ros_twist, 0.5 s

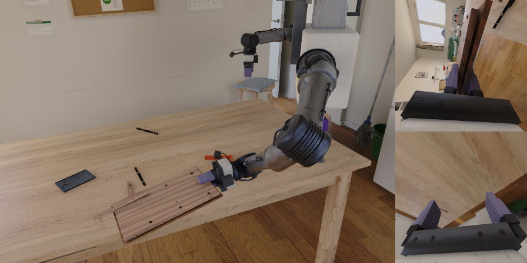R 328 -400 309, 0 0 -100, 0 -100 0, 94. L 383 483 169, 84 52 -17, -15 -9 -98, 15. Base. Camera 160 1301 763, 25 -87 -43, -97 -25 -4

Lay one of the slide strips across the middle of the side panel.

right_twist: {linear: {x: 0.000, y: 0.000, z: 0.000}, angular: {x: 0.00, y: 0.00, z: 0.00}}
right_gripper: {position: 0.094}
left_twist: {linear: {x: -0.016, y: -0.018, z: -0.016}, angular: {x: 0.01, y: 0.00, z: -0.32}}
left_gripper: {position: 0.001}
cmd_vel: {linear: {x: 0.000, y: 0.000}, angular: {z: 0.000}}
